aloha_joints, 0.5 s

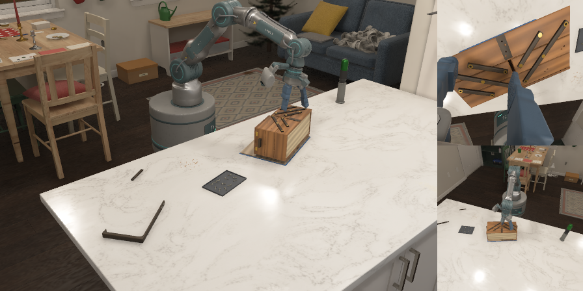R joints 20 36 73 -9 76 -151, 599 -249 936, -14 -12 -98, -71 -68 18, 85. Torso joints 34. Base. Camera 975 -1948 1674, -33 82 -47, 93 36 -1
[0.351, 0.624, 1.277, -0.160, 1.325, -2.634, 0.94, 0.034, 0.000, 0.000, 0.000]

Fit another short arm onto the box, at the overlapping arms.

[0.350, 0.621, 1.295, -0.165, 1.298, -2.662, 0.94, 0.034, 0.000, 0.000, 0.000]
